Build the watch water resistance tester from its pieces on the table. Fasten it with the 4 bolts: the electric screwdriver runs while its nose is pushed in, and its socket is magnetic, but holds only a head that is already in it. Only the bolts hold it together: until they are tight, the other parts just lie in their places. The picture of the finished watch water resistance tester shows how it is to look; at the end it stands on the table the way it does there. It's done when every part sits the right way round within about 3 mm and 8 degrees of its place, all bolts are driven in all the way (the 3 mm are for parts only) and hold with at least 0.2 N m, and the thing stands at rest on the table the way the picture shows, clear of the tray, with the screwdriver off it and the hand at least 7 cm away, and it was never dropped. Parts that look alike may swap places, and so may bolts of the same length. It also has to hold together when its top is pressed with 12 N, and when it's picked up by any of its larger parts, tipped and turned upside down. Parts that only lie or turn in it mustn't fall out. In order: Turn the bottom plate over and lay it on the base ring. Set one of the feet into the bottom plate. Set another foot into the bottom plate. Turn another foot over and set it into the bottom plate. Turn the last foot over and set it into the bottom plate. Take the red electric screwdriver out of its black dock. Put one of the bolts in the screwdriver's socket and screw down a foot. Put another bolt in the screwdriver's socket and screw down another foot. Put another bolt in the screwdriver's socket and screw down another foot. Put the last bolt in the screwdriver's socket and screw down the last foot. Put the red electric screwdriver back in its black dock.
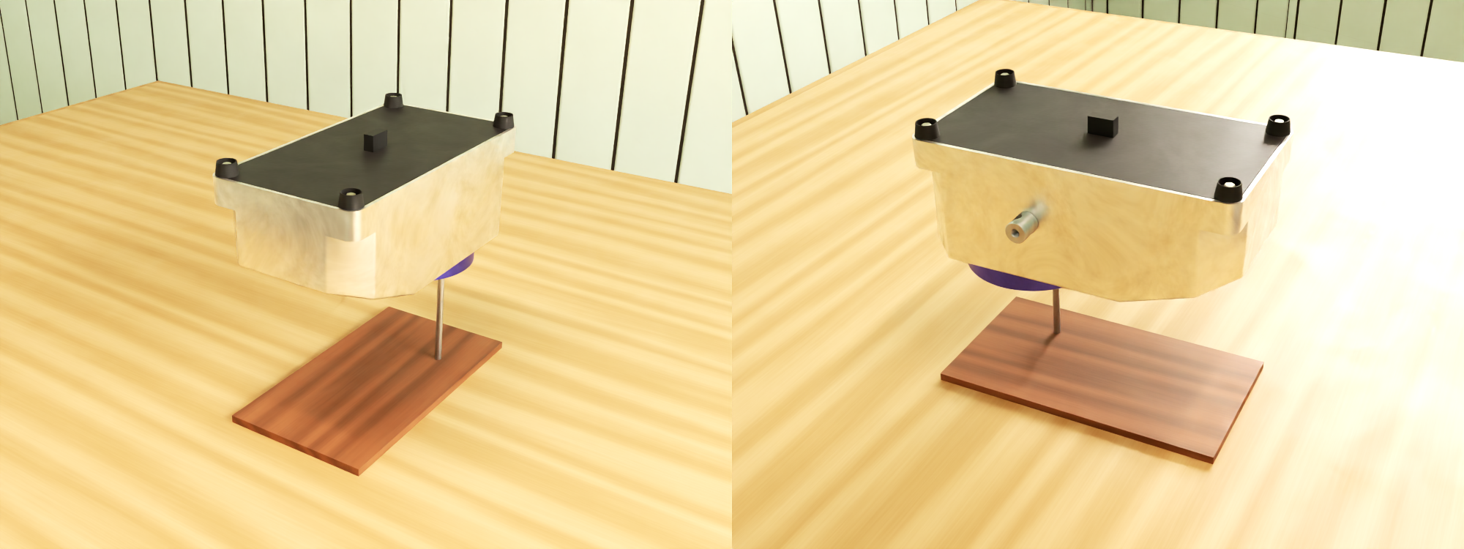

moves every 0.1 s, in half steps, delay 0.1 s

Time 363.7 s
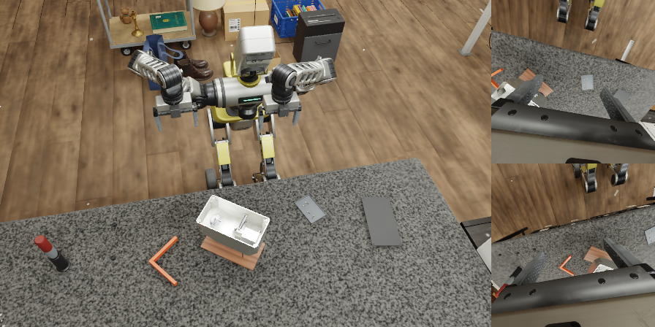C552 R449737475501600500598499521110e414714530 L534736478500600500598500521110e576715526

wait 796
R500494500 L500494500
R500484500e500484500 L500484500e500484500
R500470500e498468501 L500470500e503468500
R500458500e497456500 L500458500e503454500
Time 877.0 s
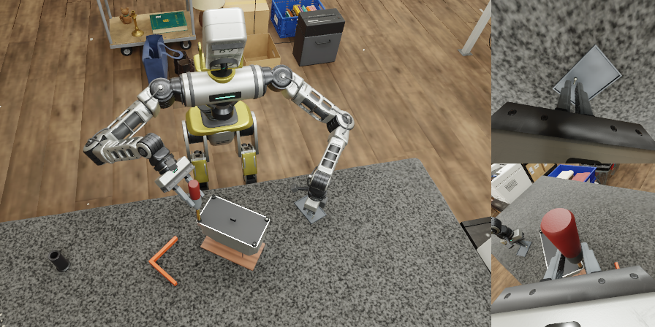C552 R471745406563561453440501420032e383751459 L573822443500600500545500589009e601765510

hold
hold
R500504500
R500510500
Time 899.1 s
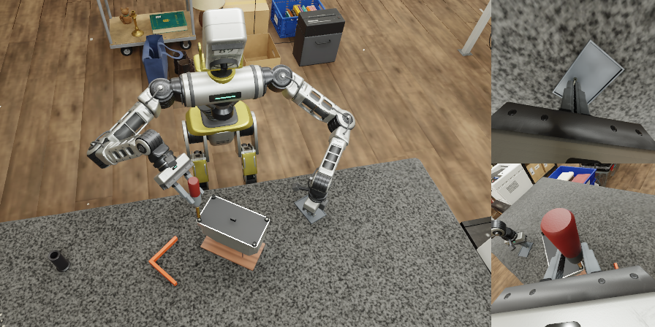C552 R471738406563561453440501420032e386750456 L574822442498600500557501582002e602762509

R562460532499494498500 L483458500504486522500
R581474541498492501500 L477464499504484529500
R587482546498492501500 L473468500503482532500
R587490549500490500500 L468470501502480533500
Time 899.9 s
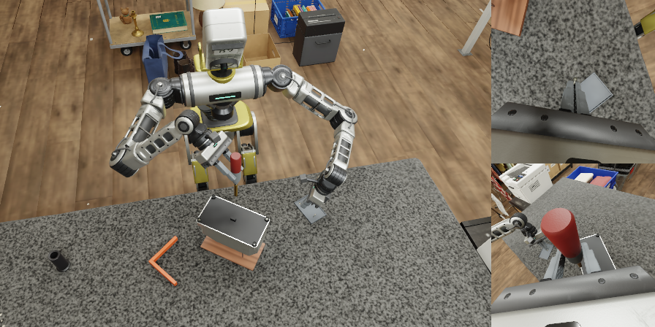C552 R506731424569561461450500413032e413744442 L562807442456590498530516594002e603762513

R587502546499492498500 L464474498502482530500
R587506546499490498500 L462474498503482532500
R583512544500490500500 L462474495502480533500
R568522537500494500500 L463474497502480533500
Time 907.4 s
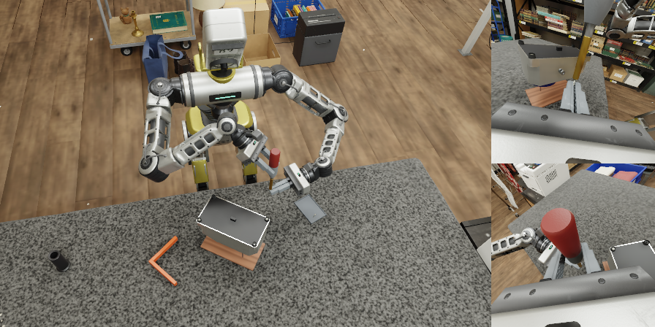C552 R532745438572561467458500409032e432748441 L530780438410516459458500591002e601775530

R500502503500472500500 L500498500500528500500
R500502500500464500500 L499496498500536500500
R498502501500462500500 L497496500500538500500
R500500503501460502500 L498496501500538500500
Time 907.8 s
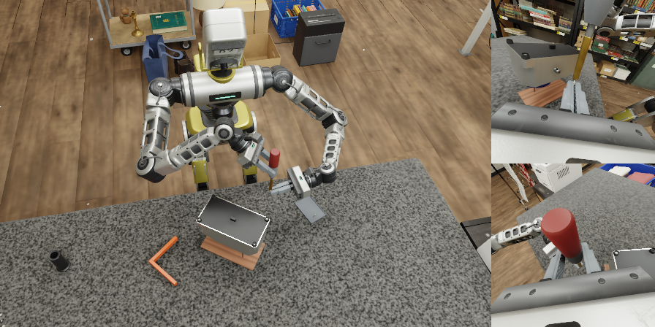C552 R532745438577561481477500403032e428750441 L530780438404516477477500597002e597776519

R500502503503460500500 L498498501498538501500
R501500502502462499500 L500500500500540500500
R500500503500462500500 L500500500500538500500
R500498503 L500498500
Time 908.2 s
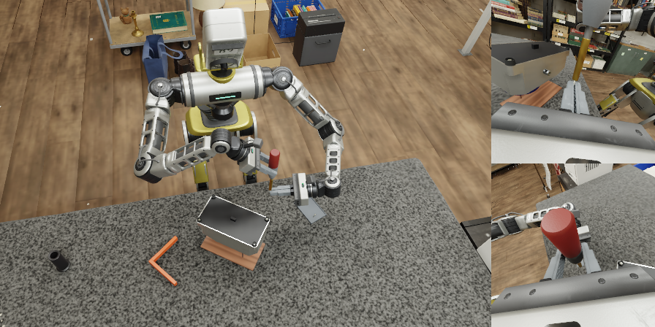C552 R532745439579561504506500400032e428751441 L530779438402516506507500600002e591775505

R500498500500502497500 L501500502500498500500
R501498502499512498500 L501498502500488500500
hold
R500500500500502500500
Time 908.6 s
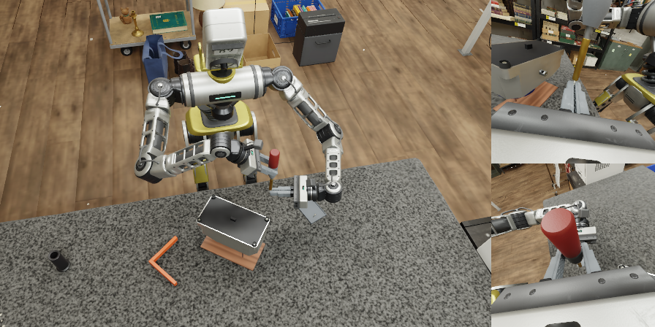C552 R532745439579561505507500400032e428751442 L530779439402516507507501600002e592775506

hold
Le490510500
hold
hold
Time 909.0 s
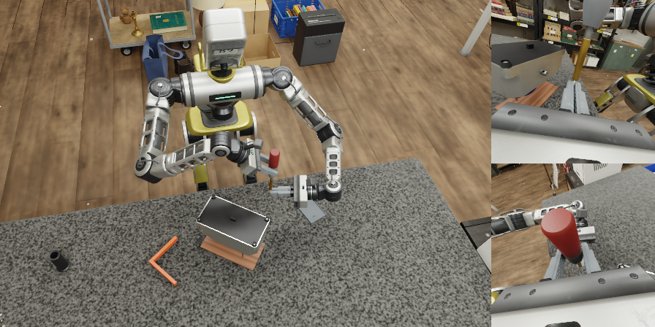C552 R532745439579561505507500400032e428751442 L530779439402516507507500600002e591777506

L500500500
hold
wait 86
L500500500500500500514
L500500500500500500508
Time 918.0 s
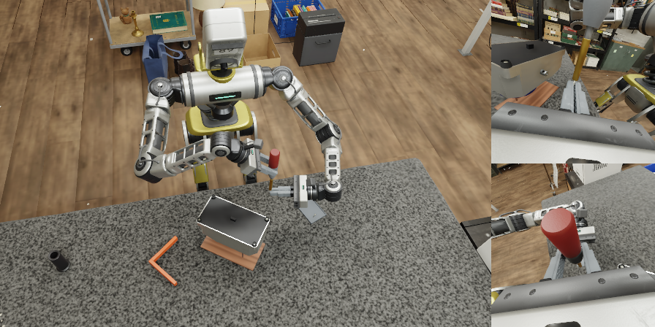C552 R532745439579561505507500400032e428751442 L530779439402516507507500600002e591777506

hold
hold
R500494500
R499476498 L514502500500496500500
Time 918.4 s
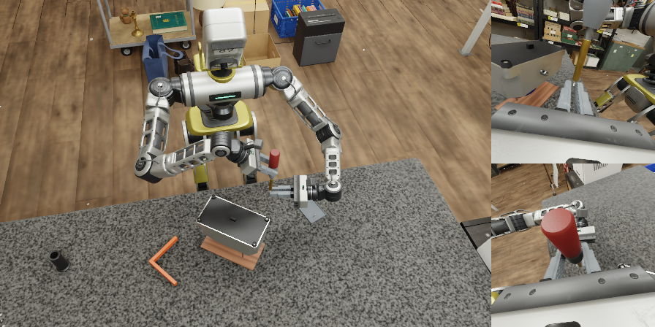C552 R532745439579561505507500400032e428751442 L530779438402516507507500600009e591777506

R498458497500502500500 L529502496500490497500
R498452487500512500500 L533504494500480493500
R496458474499524498500 L526508491500472490500
R492470461499532498500 L520508490502466489500
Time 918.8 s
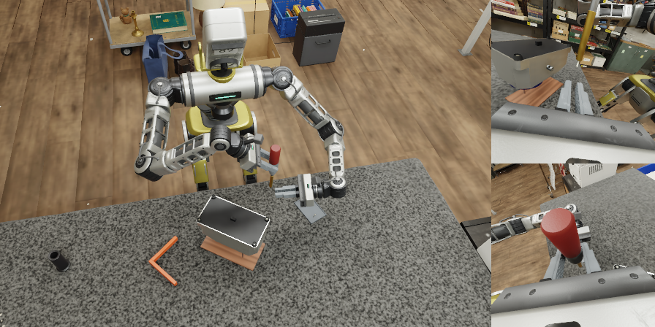C552 R531737436579561498498500400032e429745440 L536781437402521494493500600009e595775512

R490480455500534500500 L519508492501464487500
R489484451500536500500 L519510492502464486500
R488488449500536500500 L517510490503464488500
R487490451500536500500 L516508491505464489500
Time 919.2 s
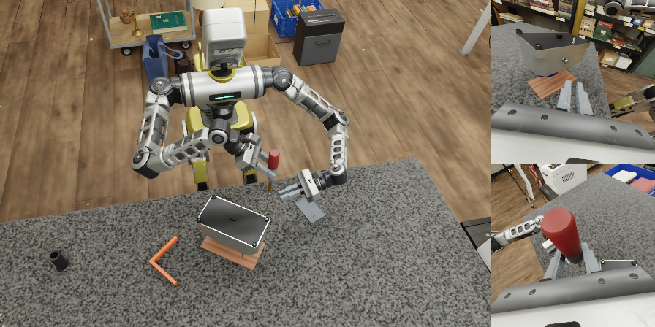C552 R529734426576561478472500404032e428741440 L539783435410530469467500594009e601773523

R487492451500536500500 L517508493505464489500
R487492451499536498500 L520510493506464488500
R487494451499536498500 L521512495506462488500
R487494451500536500500 L518512494507462490500
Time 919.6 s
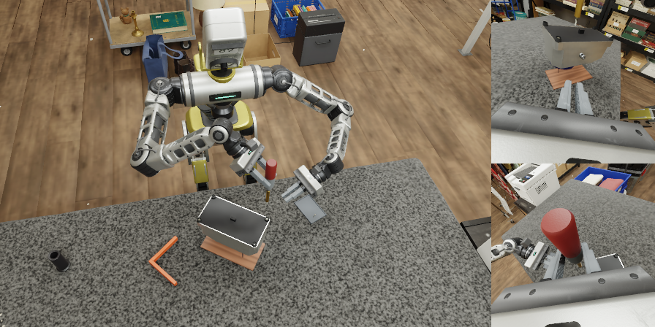C552 R526732415568561458447500415032e428738440 L544785433425539447443501582009e606766532

R486496453500536500500 L519512496510464490500
R485498452500536500500 L521510495510464490500
R483498453500536500500 L519512496509464491500
R485498454500536500500 L518510497510464493500
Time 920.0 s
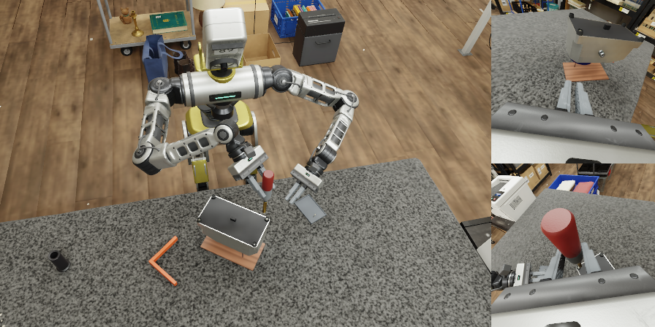C552 R523732404554562442427500432032e431734439 L547787432444548432423500564009e609759535

R485498454499538498500 L520512498511464492500
R485500454499536498500 L520512498513462493500
R485500454500536500500 L520512498511462495500
R485504454500536500500 L523510498511462495500
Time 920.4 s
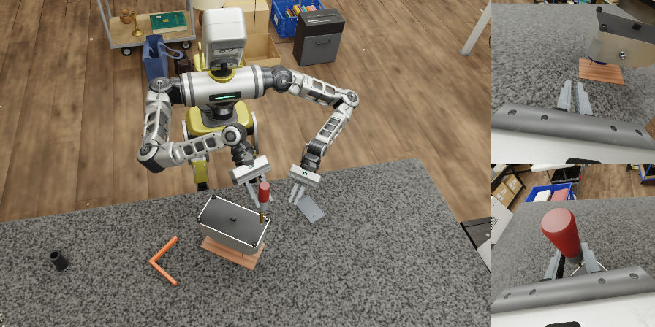C552 R520733394536561430411501455032e436732440 L552790432466556425409500541009e608761535

R483506456500536500500 L522510499512462496500
R484516460500534500500 L520510500512462496500
R487522465500530500500 L520512500512462496500
R492530479498520501500 L520512500513464498500
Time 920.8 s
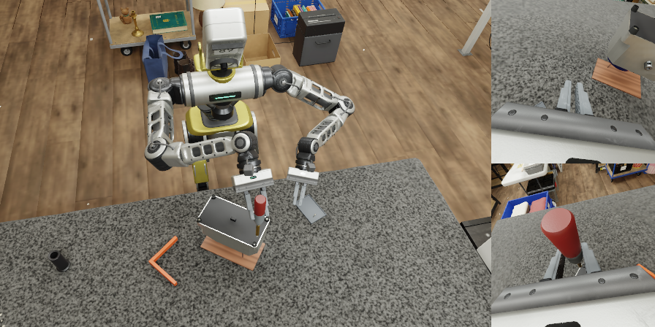C552 R517736385518562423402501478032e442730440 L556792432489563423401500514009e604769532

R497532492498510501500 L518512502514464500500
R497522500 L517512503513464501500
L518512504513464501500
L518512504513464501500
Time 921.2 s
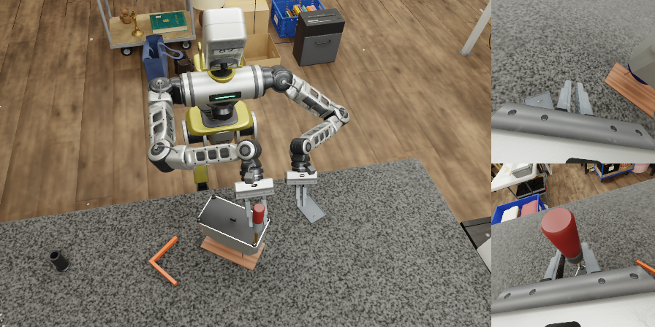C552 R516741384514561422401500483032e443733440 L560795433509571430401500488009e600775525

L518512504514464502500
L516514506512464503500
L516512506512462503503e480512462
L515512507513464505503e489498461
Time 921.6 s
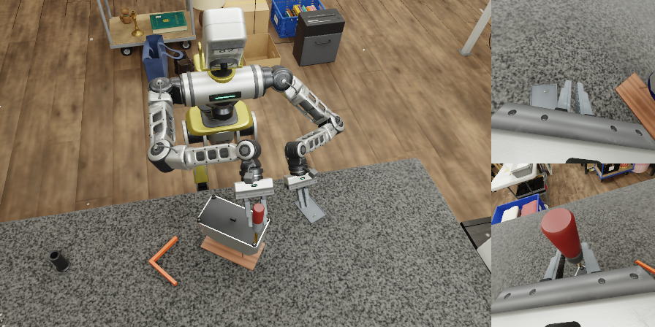C552 R516741384514561422402500483032e443733440 L564797434524577442408500461012e595779518

L513510505512464506496e498484462
L513512505512464506500e502476464
L513512505510464507500e503474466
L515512507510464507500e505474469
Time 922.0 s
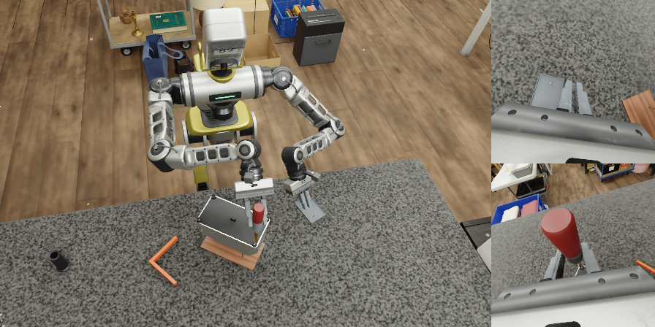C552 R516741384514561422402500483032e443733440 L567800435534583456422500438007e595774510

L513512508509464509500e503474470
L512512506509464509500e503474473
L512512506510464510500e503474476
L511512505508464511500e504474478
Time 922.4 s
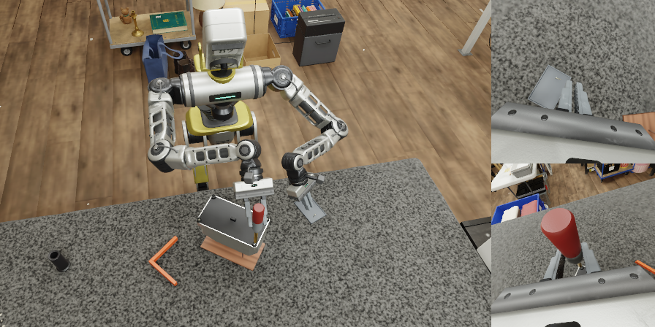C552 R516741384514561422402500483032e443733440 L570803436538588472441500419007e595769504

L509512506505464511500e504474482
L509512506505464511500e506474484
L509512506507464513500e505472487
L509512506505464514500e507474490
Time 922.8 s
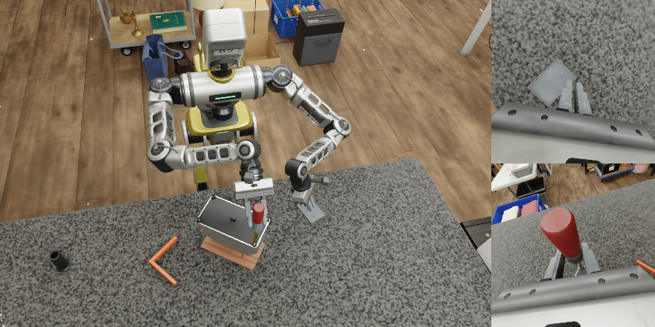C552 R516741384514562422402500483032e443733440 L572805437536592487465500406007e596763501

L506512505502464513500
L506512505502464513500e500496497
L506512505502464513500
L507512503501464512500
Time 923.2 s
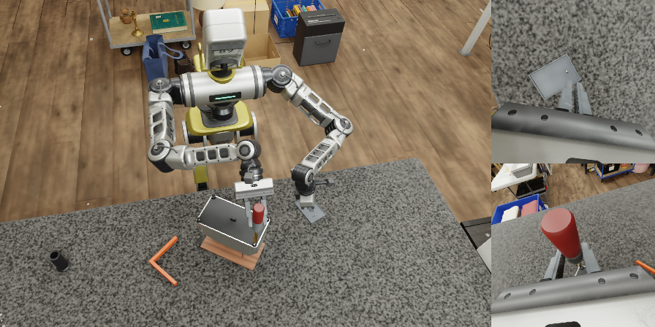C552 R516740384514561422402500483032e443733440 L573808438529596497492500400007e597762500

L504514502499464513500
L504512502499464513500
L507512503499464513500
L504514502497464512500
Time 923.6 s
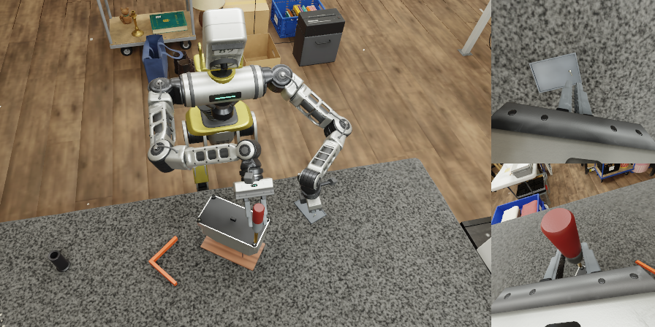C552 R516741384514561422402500483032e443733440 L574811439520598504519500402007e596764501

L506514501497464512500
L506512501497464512500
L504514499494464512500
L503514500493464510500
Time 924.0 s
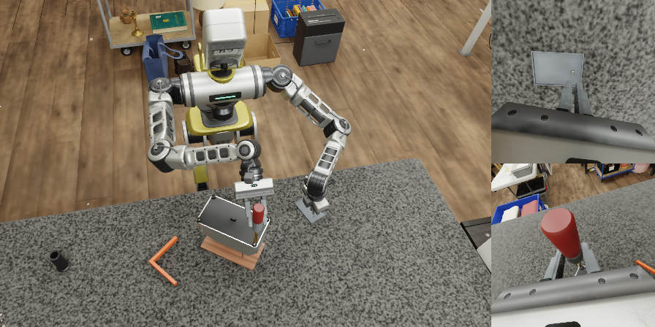C552 R516741384514562422402500483032e443733440 L575814439509599505545500411007e597766503

L503514500493464510500
L503518500493466510500
L503522500494470509500
L503528500495478506500
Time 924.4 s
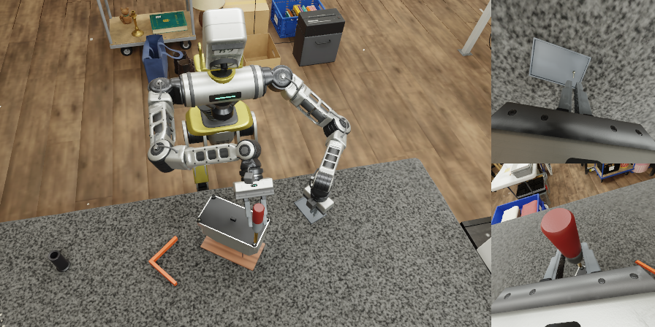C552 R516741384514561422402500483032e443733440 L576818439501600501566500425007e597768507

L502532499
L500522500498496501500e491516504
L500508500
L500500500500500500500
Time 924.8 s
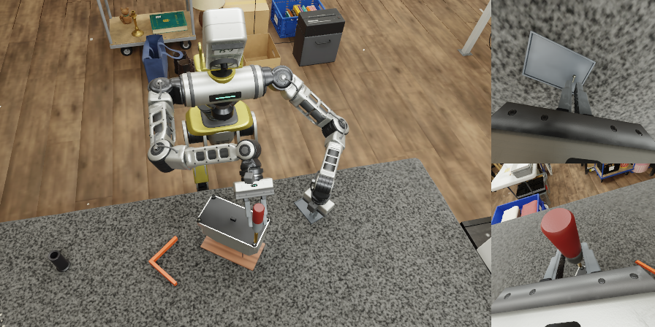C552 R516741384514561422402500483032e443733440 L576822439500600500570500428007e596771508

hold
hold
hold
hold
L500500500
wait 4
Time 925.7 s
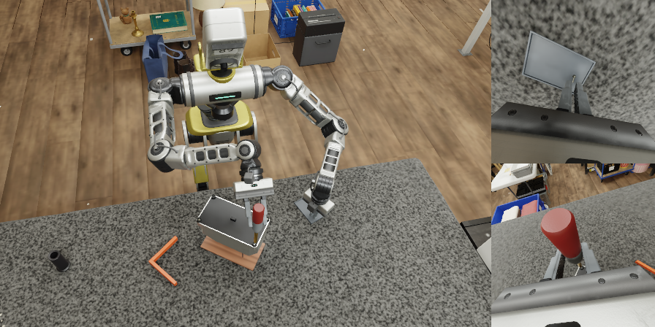C552 R516741384514561422402500483032e443733440 L576822439500600500569500428007e596771508

hold
hold
hold
hold
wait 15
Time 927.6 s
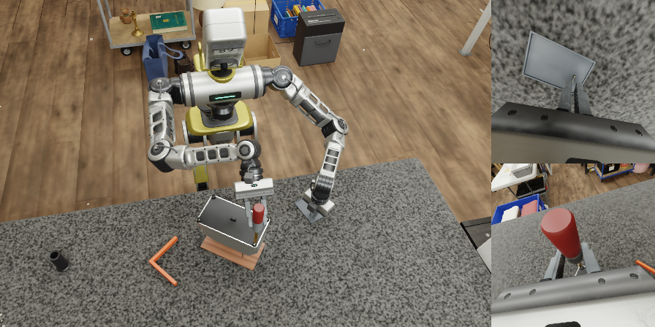C552 R516741384514561422402500483032e443733440 L576822439500600500569500428007e596771508

hold
hold
hold
hold
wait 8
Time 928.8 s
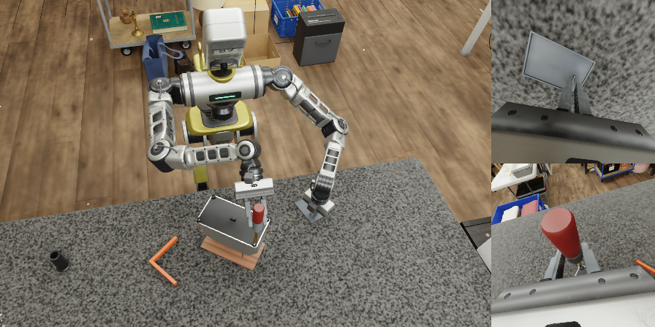C552 R516741384514561422402500483032e443733440 L576822439500600500569500428007e596771508

hold
hold
hold
hold
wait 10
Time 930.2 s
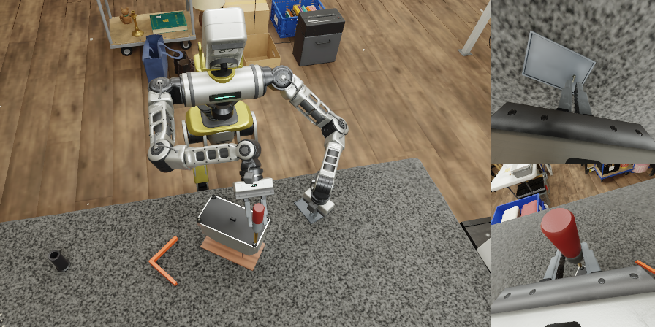C552 R516741384514561422402500483032e443733440 L576822439500600500569500428007e596771508

hold
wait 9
R498502501
R497506502
R497508502
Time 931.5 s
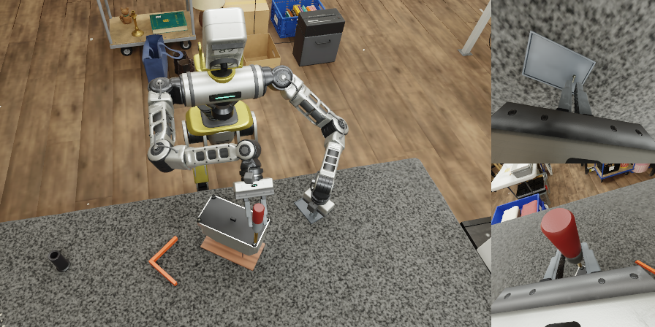C552 R516741384514561422402500483032e442733440 L576822439500600500569500428007e596771508

R498506501
R501506502
R501504502
R501504502
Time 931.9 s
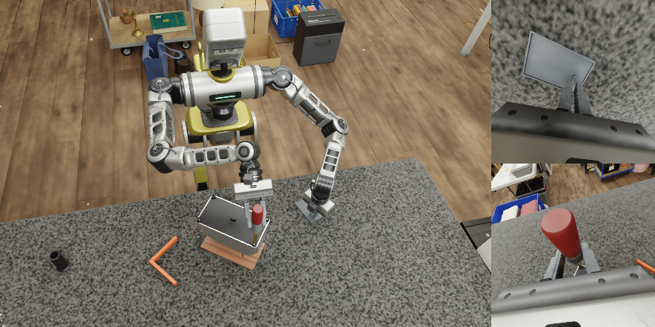C552 R516743384514561422402500483032e442734440 L576822439500600500569500428007e596771508

hold
R501502502
R500502500
R500504500
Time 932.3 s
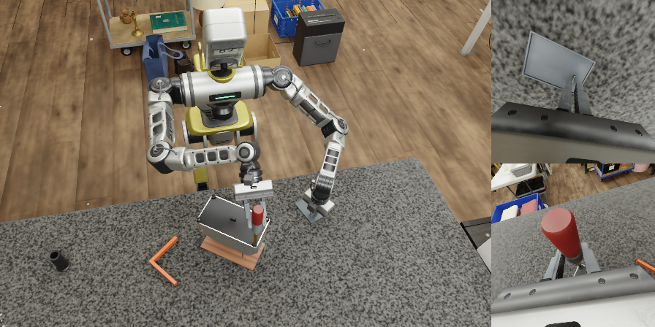C552 R516744384514561422402500483032e442735440 L576822439500600500569500428007e596771508

hold
hold
hold
R500500500
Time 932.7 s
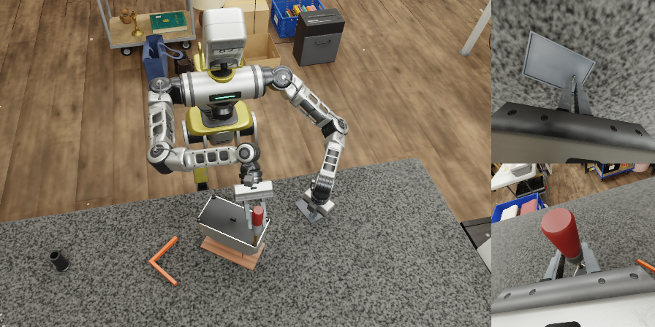C552 R516744384514561422402500483032e442735440 L576822439500600500569500428007e596771508

hold
hold
hold
hold
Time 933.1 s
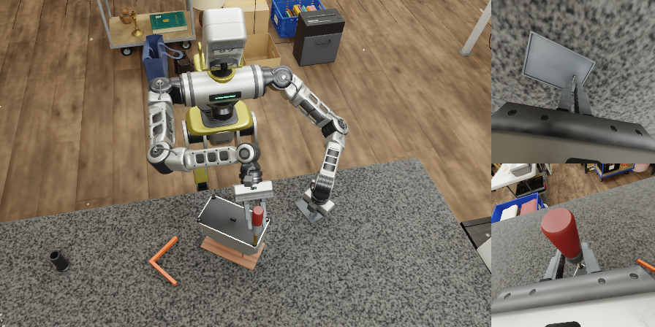C552 R516744384514562422402500483032e442735440 L576822439500600500569500428007e596771508

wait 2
R501504502
R501510502
R500516500
R499516498
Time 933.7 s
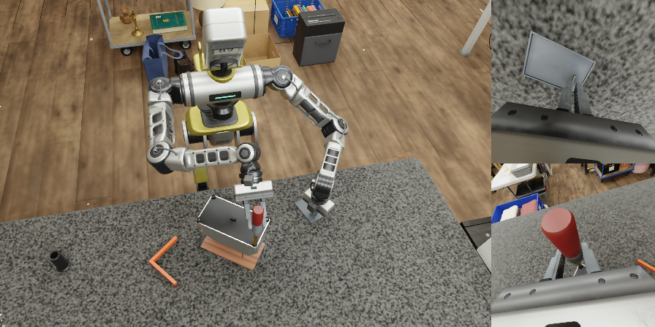C552 R516745384514561422402500483032e442735440 L576822439500600499569500428007e596771508

hold
hold
R500514497
hold
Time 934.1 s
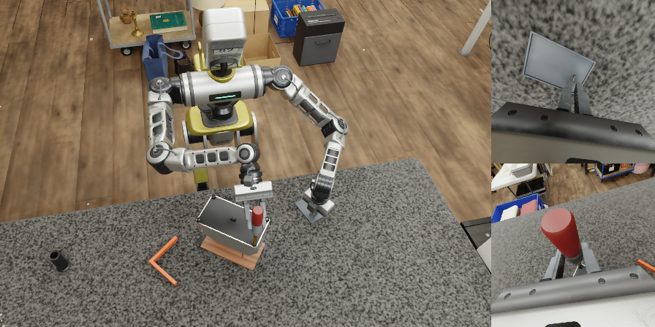C552 R516745384514561422402500483032e441736440 L576822439500600500569500428007e596771508

hold
hold
R500514497
hold
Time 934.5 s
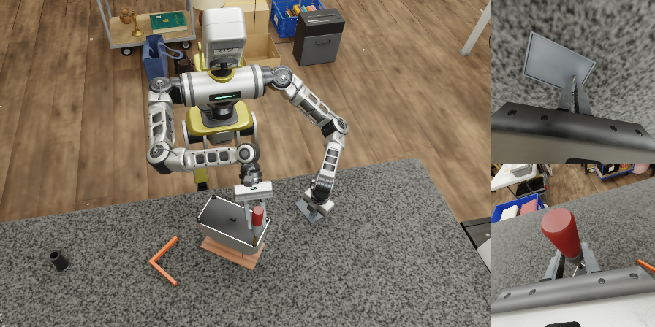C552 R516746384514561422402500483032e441736440 L576822439500600500569500428007e596771508

hold
hold
hold
hold
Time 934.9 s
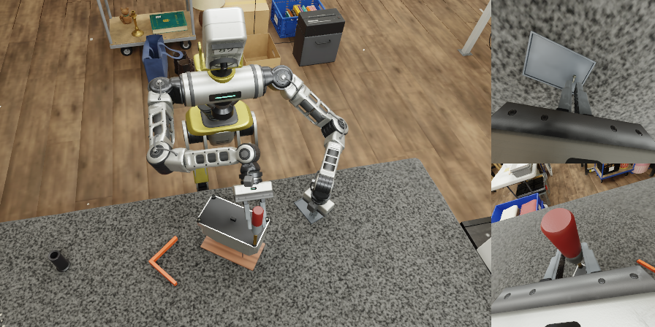C552 R516746384514561422402500483032e441736440 L576822439500600499569500428007e596771508

R500514497
hold
hold
hold
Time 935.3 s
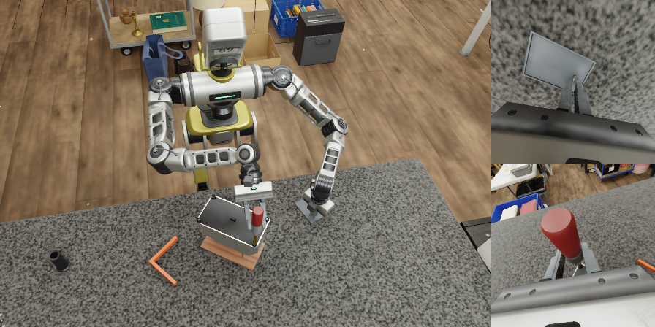C552 R516746384514561422402500483032e441736440 L576822439500600499569500428007e596771508

hold
R500514497
hold
hold
